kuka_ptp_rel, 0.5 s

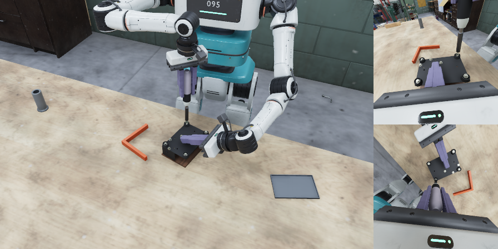R joints 92 18 -83 103 -86 97 47, 392 -26 214, -1 -1 -100, 62 -78 0, 30. L joints 40 13 -32 59 -87 87 -89, 483 -8 67, -24 -86 -45, -96 27 -1, 0. Torso joints 357. Base. Camera 1271 244 918, -70 -22 -68, -29 96 -1

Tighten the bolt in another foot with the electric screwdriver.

R: PTP_REL {A1 -0.53, A2 -0.10, A3 -0.48, A4 -0.34, A5 -0.68, A6 -0.49, A7 -0.33}
R: GRIP(0.4)
